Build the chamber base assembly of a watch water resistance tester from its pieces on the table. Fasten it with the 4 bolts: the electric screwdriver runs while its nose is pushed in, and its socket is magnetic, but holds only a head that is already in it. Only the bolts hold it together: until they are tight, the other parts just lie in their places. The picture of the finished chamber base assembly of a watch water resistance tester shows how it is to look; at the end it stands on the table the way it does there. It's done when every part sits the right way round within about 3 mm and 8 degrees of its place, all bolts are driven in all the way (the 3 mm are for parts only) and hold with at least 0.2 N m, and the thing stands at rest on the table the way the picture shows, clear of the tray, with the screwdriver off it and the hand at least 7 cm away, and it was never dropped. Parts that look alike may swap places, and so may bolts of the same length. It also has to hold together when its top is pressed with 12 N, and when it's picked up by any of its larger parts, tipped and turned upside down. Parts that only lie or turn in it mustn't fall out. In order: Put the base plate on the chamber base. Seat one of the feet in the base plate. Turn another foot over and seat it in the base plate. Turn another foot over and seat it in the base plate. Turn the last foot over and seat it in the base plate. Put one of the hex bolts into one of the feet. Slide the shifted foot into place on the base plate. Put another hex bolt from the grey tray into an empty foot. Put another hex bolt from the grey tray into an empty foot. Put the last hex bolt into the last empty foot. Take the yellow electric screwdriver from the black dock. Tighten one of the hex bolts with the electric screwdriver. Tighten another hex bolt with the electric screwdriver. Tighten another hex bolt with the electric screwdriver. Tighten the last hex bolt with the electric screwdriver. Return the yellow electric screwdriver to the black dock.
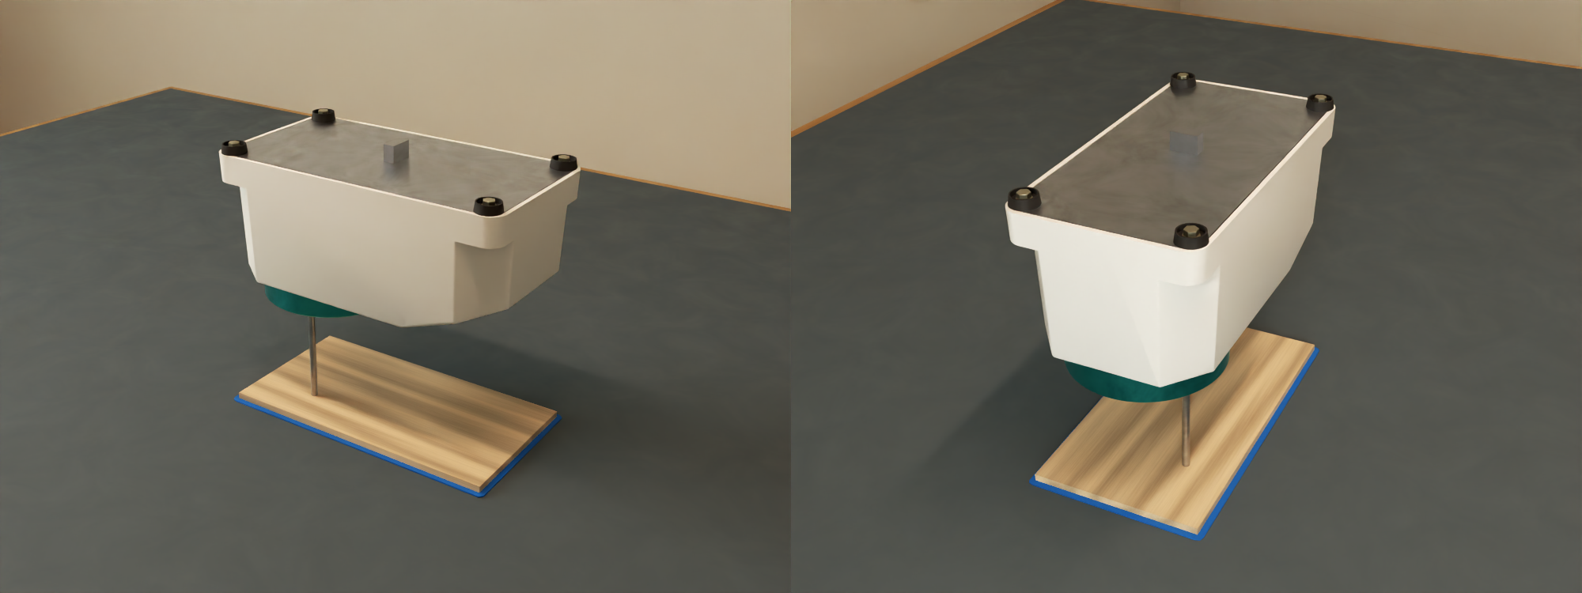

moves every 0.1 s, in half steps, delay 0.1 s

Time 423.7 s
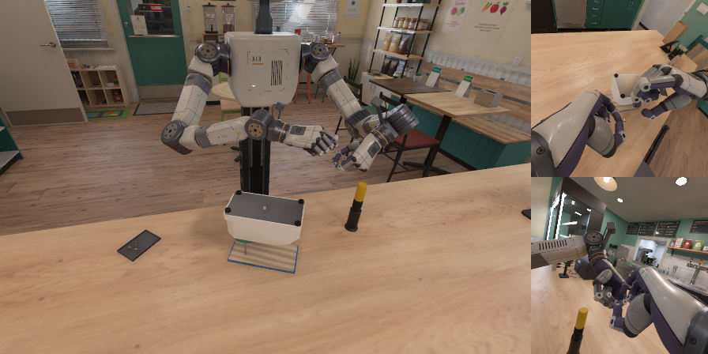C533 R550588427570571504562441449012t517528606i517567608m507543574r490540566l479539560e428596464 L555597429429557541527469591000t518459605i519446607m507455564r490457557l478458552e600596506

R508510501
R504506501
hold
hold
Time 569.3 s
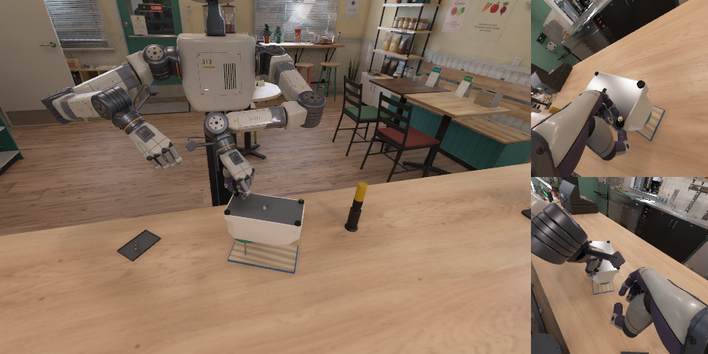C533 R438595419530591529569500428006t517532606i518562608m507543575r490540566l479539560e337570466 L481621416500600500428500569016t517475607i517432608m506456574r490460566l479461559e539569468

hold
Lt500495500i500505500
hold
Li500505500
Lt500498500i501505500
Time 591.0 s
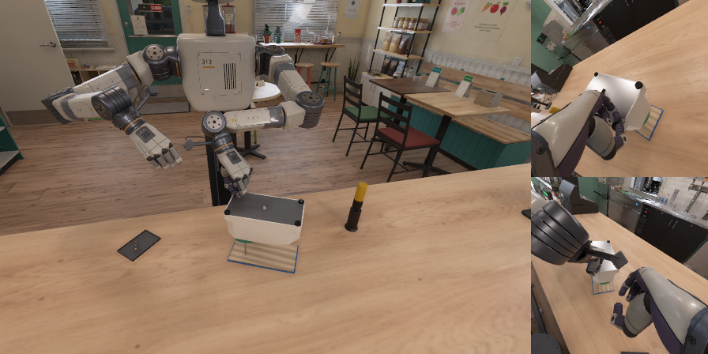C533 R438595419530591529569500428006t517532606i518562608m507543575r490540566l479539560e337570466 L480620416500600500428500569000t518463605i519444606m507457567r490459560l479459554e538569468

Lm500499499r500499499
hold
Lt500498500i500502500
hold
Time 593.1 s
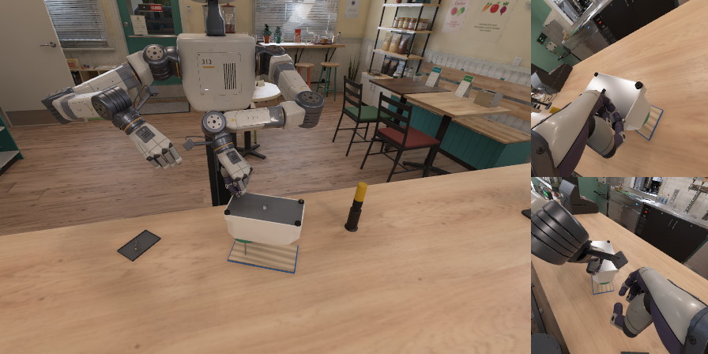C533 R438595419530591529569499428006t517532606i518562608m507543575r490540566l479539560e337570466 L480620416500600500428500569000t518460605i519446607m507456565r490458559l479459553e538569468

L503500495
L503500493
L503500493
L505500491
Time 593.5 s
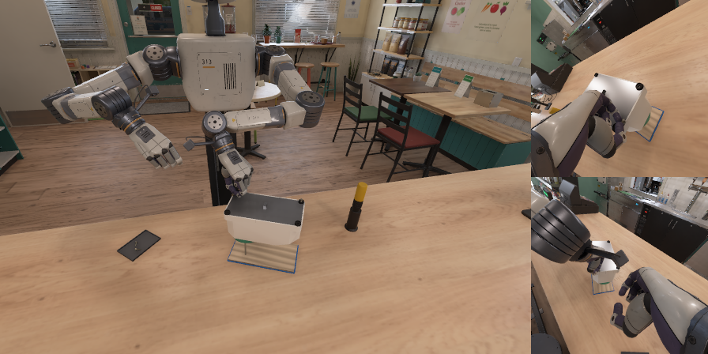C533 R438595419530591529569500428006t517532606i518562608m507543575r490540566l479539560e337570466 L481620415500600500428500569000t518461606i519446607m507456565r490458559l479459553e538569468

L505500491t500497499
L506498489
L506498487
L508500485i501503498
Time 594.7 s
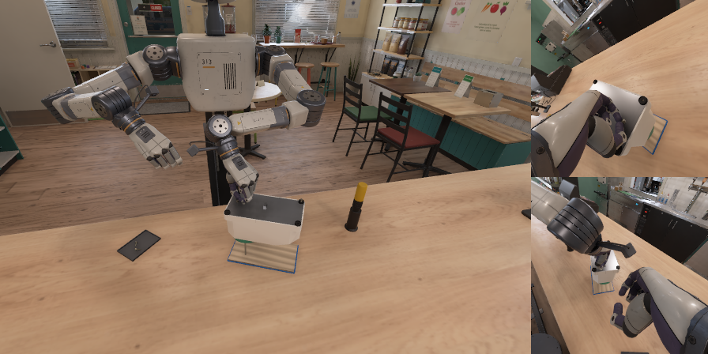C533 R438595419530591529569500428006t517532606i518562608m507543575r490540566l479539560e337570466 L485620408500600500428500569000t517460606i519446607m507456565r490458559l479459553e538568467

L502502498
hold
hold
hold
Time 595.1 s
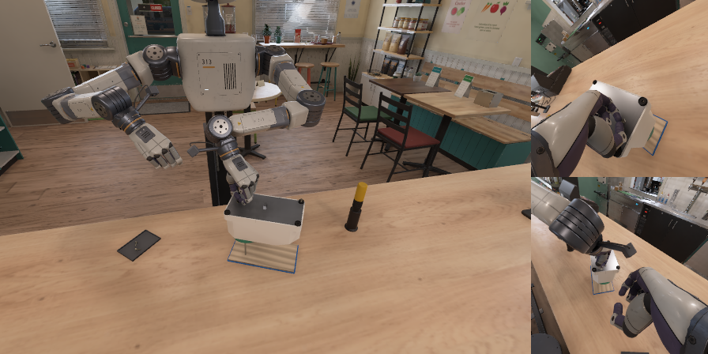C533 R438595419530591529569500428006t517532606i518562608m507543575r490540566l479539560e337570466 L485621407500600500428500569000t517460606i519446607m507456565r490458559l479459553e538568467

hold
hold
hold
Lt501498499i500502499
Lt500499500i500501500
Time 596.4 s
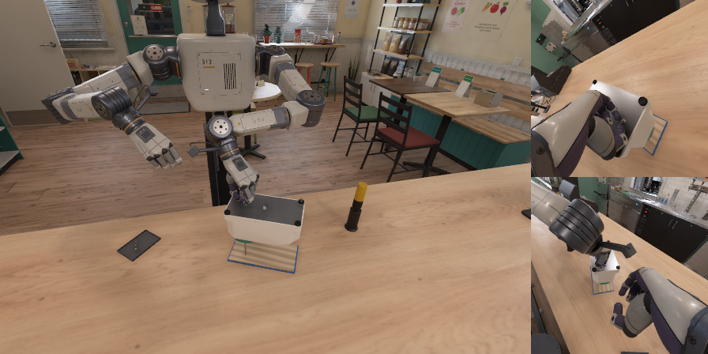C533 R438595419530591529569500428006t517532606i518562608m507543575r490540566l479539560e337570466 L485621407500600500428500569001t517465606i518441608m507456572r490460563l479461557e538568467

Lt500504500i499497500m500500502r500500502
Ll500500502
Li500498500r500500502
hold
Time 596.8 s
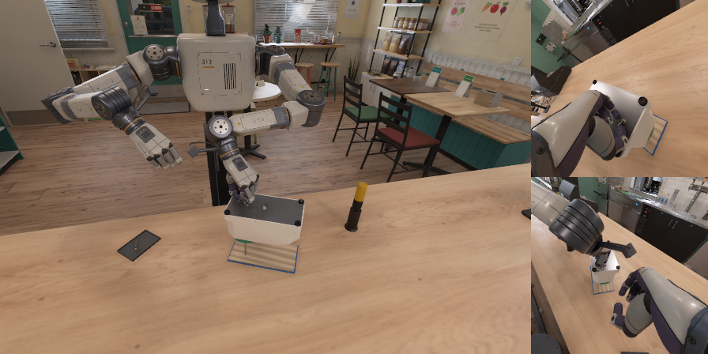C533 R438595419530591529569500428006t517532606i518562608m507543575r490540566l479539560e337570466 L485621407500600500428500569006t517468606i518438608m507456574r490460565l478461559e538568467

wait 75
L502500502
L503502504
L502504502
L500504502
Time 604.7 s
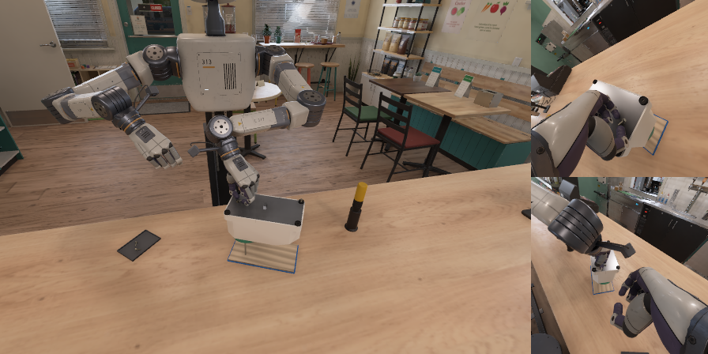C533 R438595419530591529569500428006t517532606i518562608m507543575r490540566l479539560e337570466 L485621408500600500428500569006t517468606i518438608m507456574r490460566l478462559e539568468

L500506500
L500506500
L500506500502500500500
L500500500
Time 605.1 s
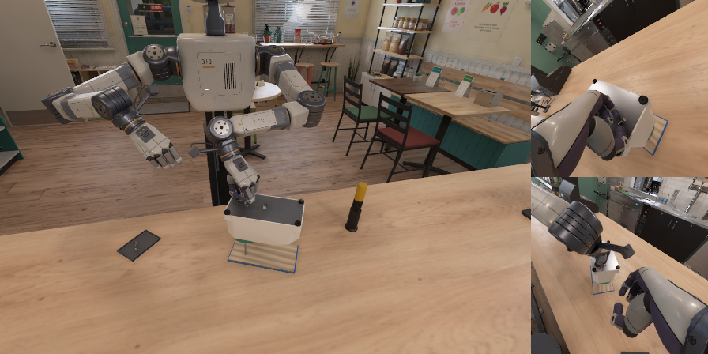C533 R438595419530591529569499428006t517532606i518562608m507543575r490540566l479539560e337570466 L485621408500600500428500569006t517468606i518438607m507456574r490460566l478462559e539569468

L500500500500500500500i499499501
hold
hold
hold
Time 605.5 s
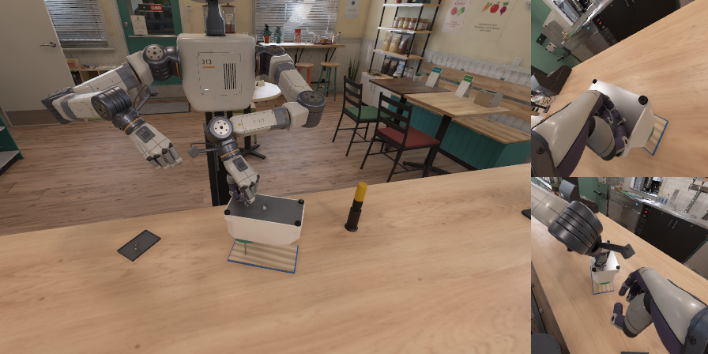C533 R438595419530591529569500428006t517532606i518562608m507543575r490540566l479539560e337570466 L485621408500600500428500569006t517468606i518438607m507456574r490460566l478462559e539569468

Li499499501
hold
hold
hold
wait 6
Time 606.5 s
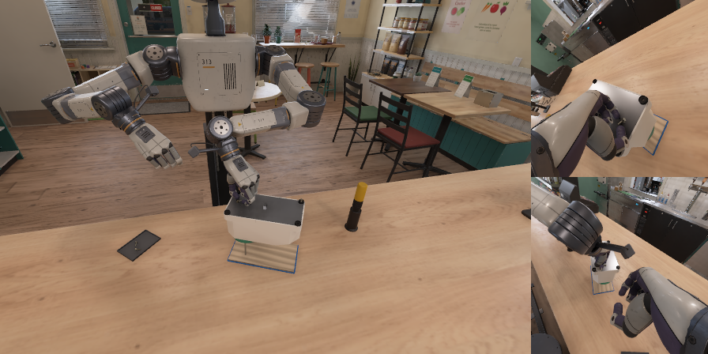C533 R438595419530591529569499428006t517532606i518562608m507543575r490540566l479539560e337570466 L485621408500600500428500569006t517468606i518438608m507456574r490460566l478462559e539569468

hold
hold
Li499499501
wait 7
Li499499502
hold
hold
hold
hold
Lt500498500i500501500
L500502500502500500500i500502499
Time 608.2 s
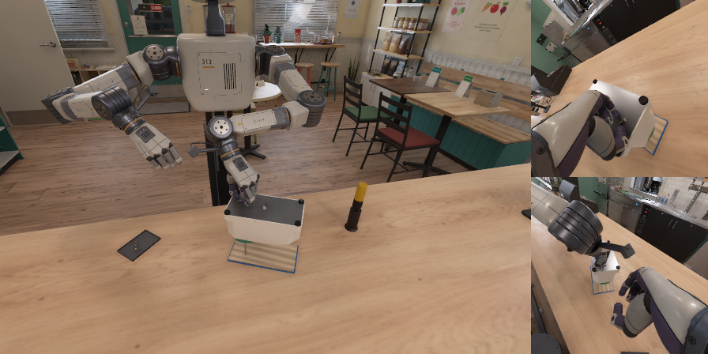C533 R438595419530591529569499428006t517532606i518562608m507543575r490540566l479539560e337570466 L485621408500600500428500569006t517468606i518438608m507456574r490460566l478462559e539568468

Lt501496499i501505498m500500498r500499498l501499498
L498502500t500495498i501506497m500500497r500500497l501499497
Lt500495498i501506498m500500497
L500502500m500500497r500500497l500500497
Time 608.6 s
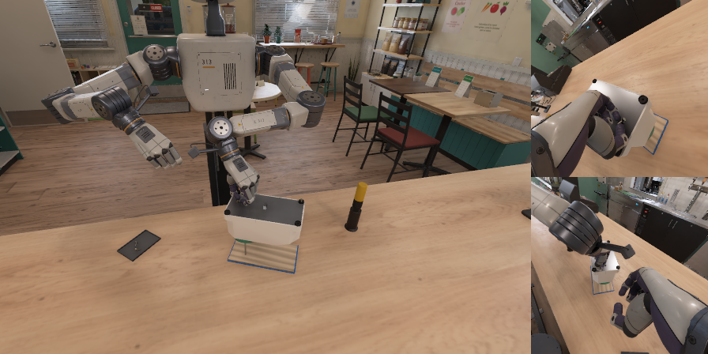C533 R438595419530591529569500428006t517532606i518562608m507543575r490540566l479539560e337570466 L485622408500600501428500569000t518464605i519444606m507456571r491460563l479461557e539569468

Lt500502502i500498502m499500504r500500503l500500503
L500502500t500503502i500498502m499500504
L500504500t500499500i500501500m500500501r499499501l500500501
Lt500499499i500501500m500500497r500500497l500500497
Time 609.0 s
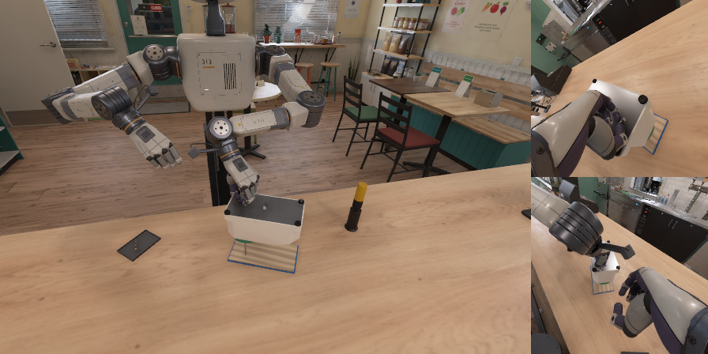C533 R438595419530591529569499428006t517532606i518562608m507543575r490540566l479539560e337570466 L485622408500600500428500569000t518464606i519445606m506457573r491460566l479461559e539569468

Li500502500r500500497l500500497
Lt500497499i500504500m500500497r500500497l500500498
Lt500496499m500500497r500500497l500499498
Li500504499m500500497l501499498
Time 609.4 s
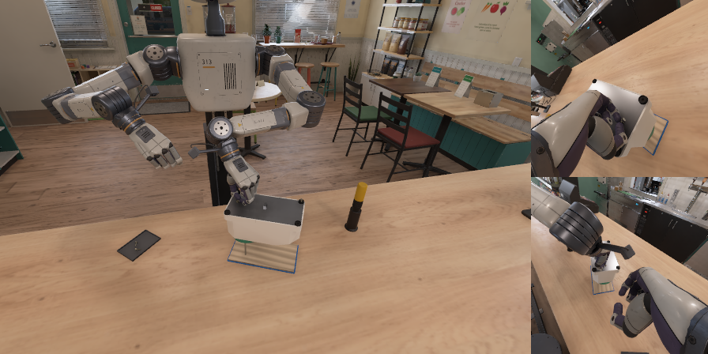C533 R438595419530591529569500428006t517532606i518562608m507543575r490540566l479539560e337570466 L486622408500600500428500569000t518462605i519447606m506457569r490460562l479461556e539569468

Lt501495498i501504499m500500497r500500497l501499498
L500504500m500500497l500499498
Lm500500497r500499498l500500498
Lt500495498r500499498l500500498
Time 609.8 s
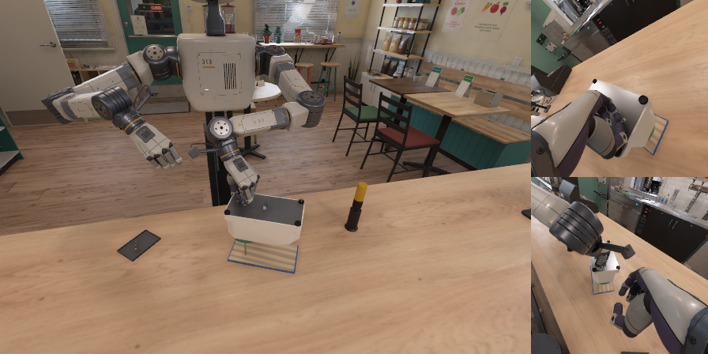C533 R438595419530591529569499428006t517532606i518562608m507543575r490540566l479539560e337570466 L486621408500600500428500569000t518462605i520447606m506457565r490460558l479459553e539569468

Li500504498m500499498l500499498
Lr499499499
Lm500499499
L500504502r499498499
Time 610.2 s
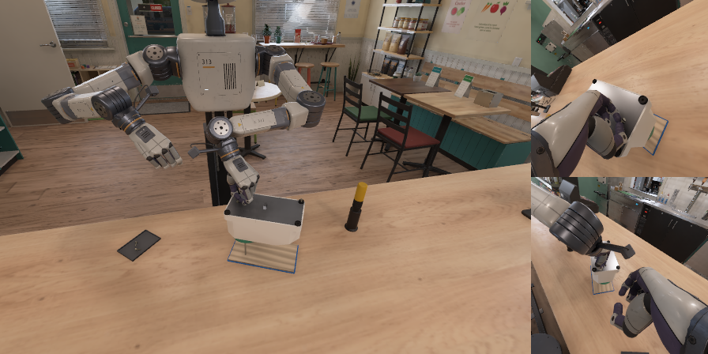C533 R437595419530591529569499428006t517532606i518562608m507543575r490540566l479539560e337570466 L485621408500600500428500569000t518462605i519447606m506455563r490459557l478458551e539569468

Le472614539
hold
Rt500495501i499504500 L507508503i501505498
R493498495497498496500 L502500500i501504499
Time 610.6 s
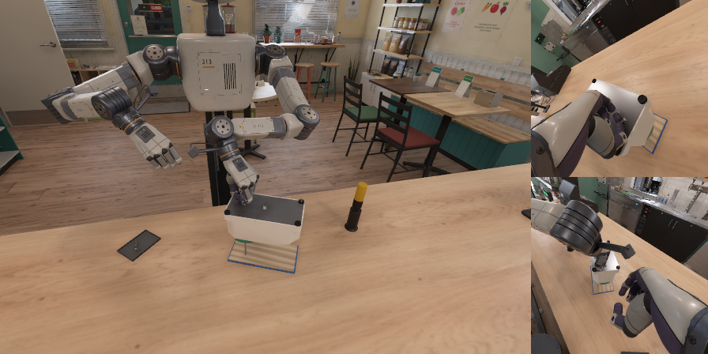C533 R437595419530591529569499428006t517532606i518562608m507543575r490540566l479539560e337570466 L485621408500600501428499569000t518461605i519447607m506455563r490457556l478458551e535582472

R484494486494498491500 L500496500t501496499
R468488477489496483500t500499500 L498488500t500497499
R457482468482494476500i500501500 L494482499498502502500
R443474456475490468500 L484474499499506508500i500503498
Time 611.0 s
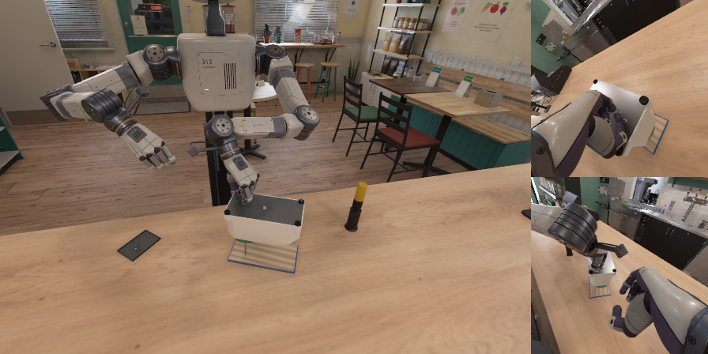C533 R432592415539589523571486431013t517527607i517566608m507543575r490540566l479539560e333568471 L485619408499600500428499569000t518461606i520448608m506455563r490457556l478458551e535582472

R433470446471490460500 L471470498500512514500l500500501
R432474444471490460500 L455468495501520522500m500500501r500500501
R439480449472492464500 L440470489503526530500
R457490458477492469500 L425470487502532538500
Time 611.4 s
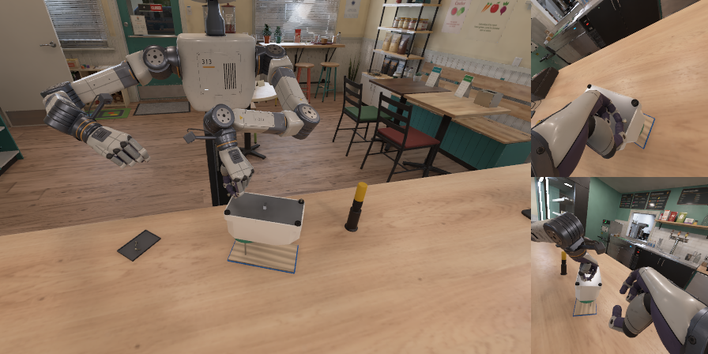C533 R421587405559580510568457441013t517527607i517567608m507543575r490540566l479539560e329568478 L477614407487599501436491577000t518461606i519448608m506455563r490457557l478458551e535581472

R477500471482494476500 L417472487503536544500e492506499
R497510482490496485500 L411470488501540546500
R511516492495498493500 L409470486502540548500
R516518498 L405472487502540548500l501501500
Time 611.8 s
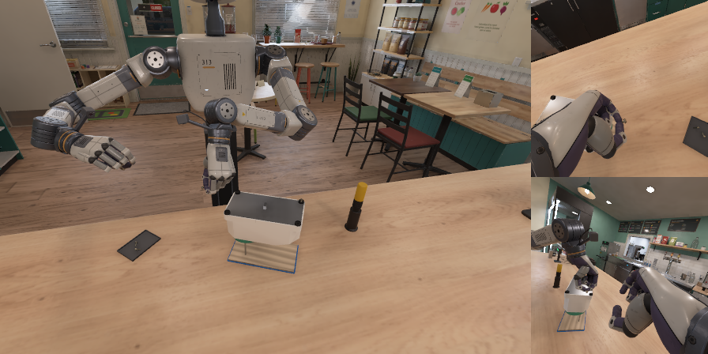C533 R417587399570571504563442449013t517527607i517567608m507543575r490540566l479539560e331577479 L458607405459591510464474590000t518461606i519448607m506455564r490457557l478458552e533583471

R516518499 L405474487504540548500
R512512500 L407474486501540546500e457506495
R508508501 L413478485501538544500e464490488
R504504501 L423482486502532540500e471476482
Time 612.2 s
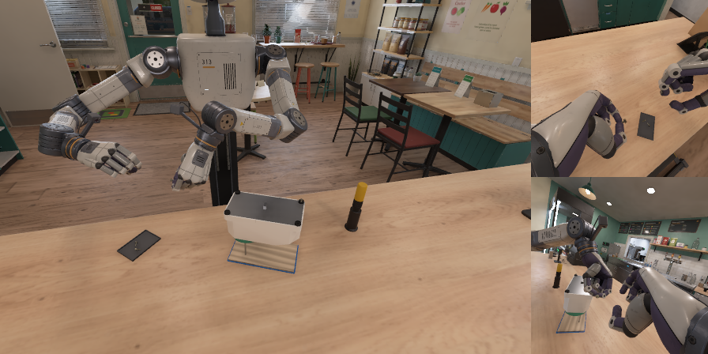C533 R420590399570571504563441449013t517527607i517567608m507543575r490540566l479539560e334580478 L435600402435570530507466594000t518461606i519448607m506455564r490457557l478459552e522584470

L438486490503524532500e475474484
L454488491500518524500e478478487
L471492494501512516500
L486496498
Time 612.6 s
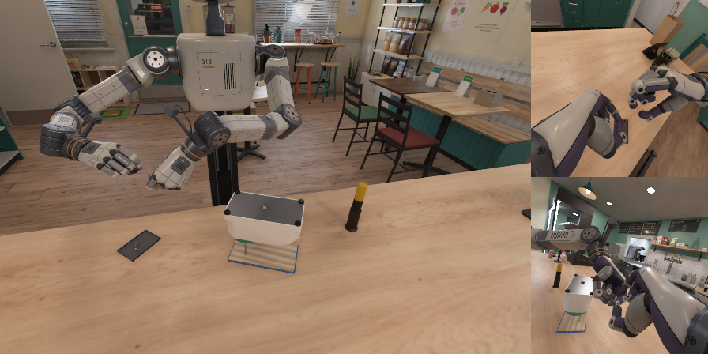C533 R420590399570571504563441449013t517527607i517567608m507543575r490540566l479539560e334580478 L425597401429558540525468591000t518461606i519448607m506455564r490457557l478459552e518580467

Lm500500501
Lt501498499
hold
Lt501497499i501504498
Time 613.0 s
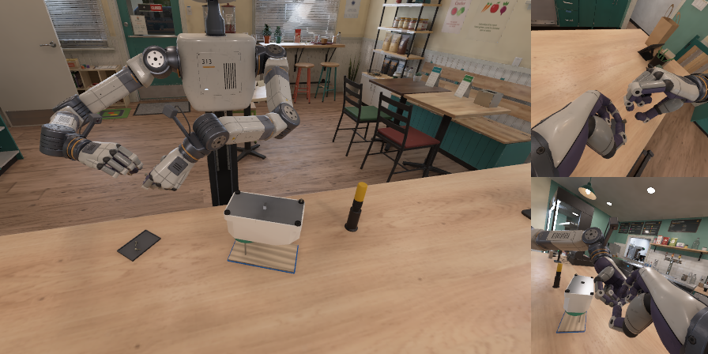C533 R420590399570571504563441449013t517527607i517567608m507543575r490540566l479539560e334580478 L424597401429557541527468591000t518461606i519448607m506455564r490457557l478459552e517579467

Lt500497499
hold
hold
hold
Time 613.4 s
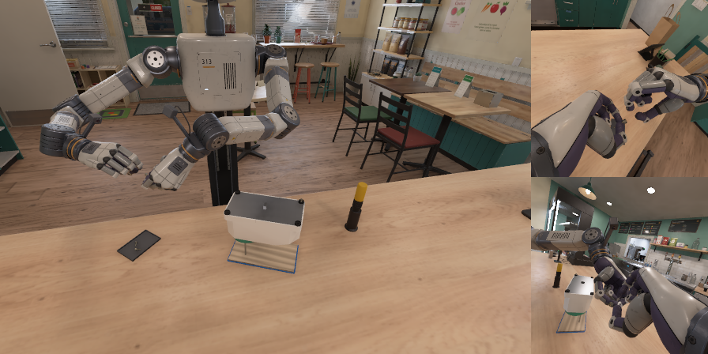C533 R420590399570571504563441449013t517527607i517567608m507543575r490540566l479539560e334580478 L424597401429557541527468591000t518461606i519448608m506455564r490457557l478459552e517579467

hold
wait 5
R502502500498498500500
R504502501490492500500
R507506503482484499500
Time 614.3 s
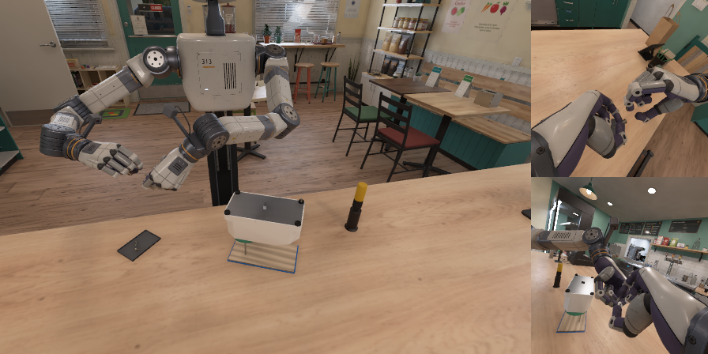C533 R421591399570571504564439453013t517527607i517567608m507543575r490540566l479539560e334581478 L424597401429557541527468591000t518461606i519448608m506455564r490457557l478459552e517579467

R509508505469476499500
R513512504463472498500
R513512504465472497500
R513512504473478498500
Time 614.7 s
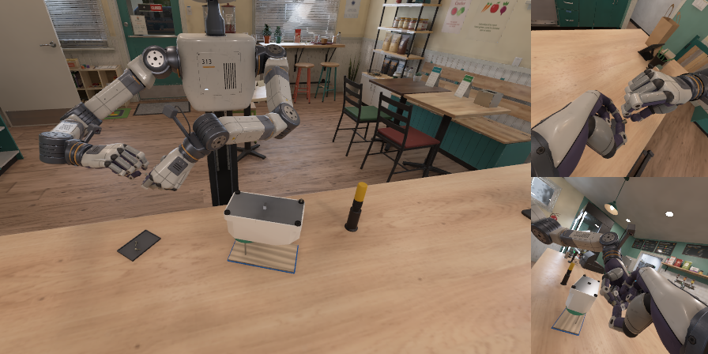C533 R423593400571571500569431481013t517527607i517567608m507543575r490540566l479539560e341588475 L424597401429557541527468591000t518461606i519448608m506455564r490457557l478459552e517579467

R511510502484486501500e514506486
R510508500
R506504499
R504504499
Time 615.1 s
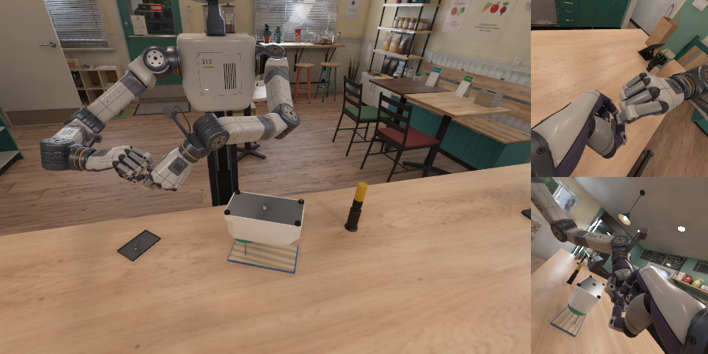C533 R425594400571571499570430490013t517527607i517567608m507543575r490540566l479539560e343589473 L424597401429557541527468591000t518461606i519448608m506455564r490457557l478459552e517580467

hold
hold
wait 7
Rt500505500i500495500
hold
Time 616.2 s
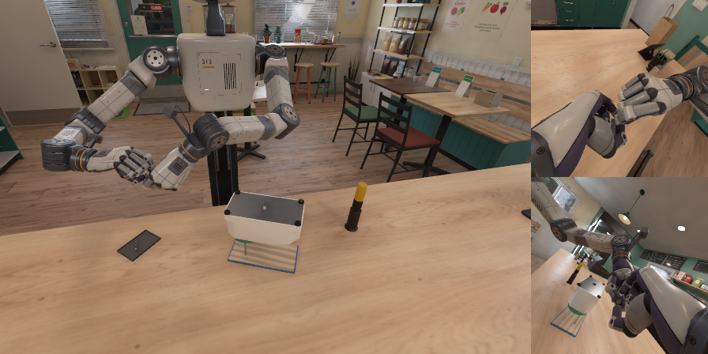C533 R425595400571571499570430490011t517528607i517566608m507543575r490540566l479539560e343589473 L424597401429557541527468591000t518461606i519448608m506455564r490457557l478459552e517579467

Ri501495500
Ri501495500
Rt500499500i501495500
Rt500496499i500494499
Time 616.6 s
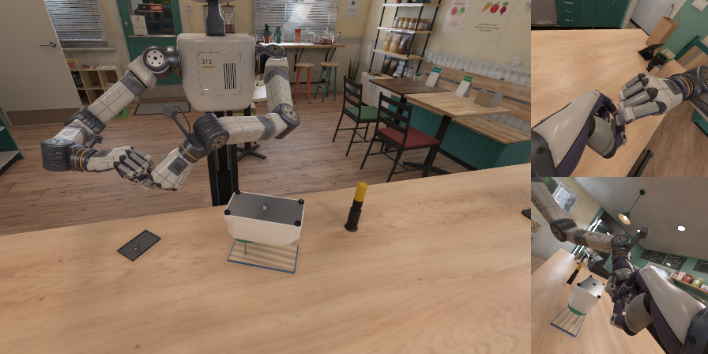C533 R425595400571571499570430490005t517532607i518560609m507543575r490540566l479539560e343589473 L424597401429557541527468591000t518461606i520448608m506455564r490457557l478459552e517580467

Ri500494499 Lt501497499
Ri501494499
Ri501494499
Ri501494499
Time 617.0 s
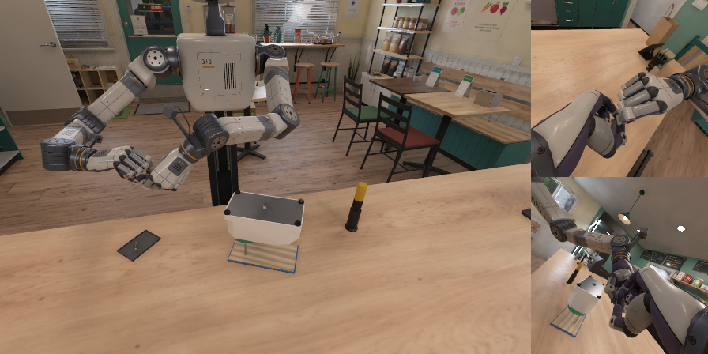C533 R425594400571571499570430490007t517528606i518556609m507543575r490540566l479539560e343589473 L424597401429557541527468591000t518461607i519448608m506455564r490457557l478459552e517580467

Rt500503500i500497498m500500499r500500499l500500499 Lt501496498i501505497
Rt501505499i501496497m500500497r500500497l500500497
Rm500500497l501500497
Rt500503499i500497499m500500497r500500497l501500497 Lt501495497i500502499
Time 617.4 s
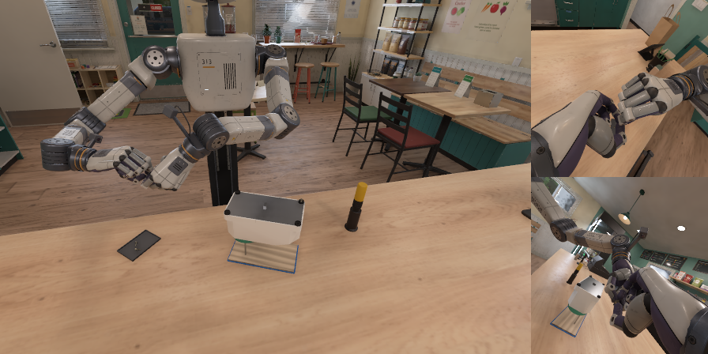C533 R425595400571571499570430490001t518532606i519552606m507543572r490540564l479539558e343589473 L424597401429557541527468591000t518461607i520450607m506455564r490457557l478459552e517580467

Rt500503500m500500497r500500497l500500498
Ri500497500m500500497r500500497l500500498
Rt500503499m500500497r500500497l500500498
R500500500i501496499m500500497l500501498 L500500500
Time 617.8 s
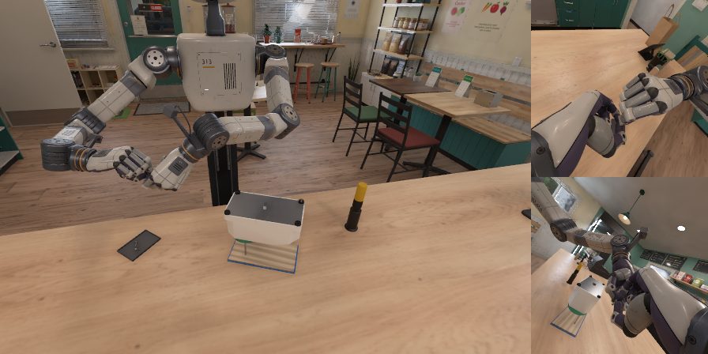C533 R425595400571571499570430490000t518534606i519551607m507544568r490540560l479539554e343589473 L424597401429557541527468591000t518460606i520450607m506455564r490457557l478459552e517580467

Rt500503499m500500497r500501498
Rl500501499
Rt500503498m500501498l500501499
Rr499501499
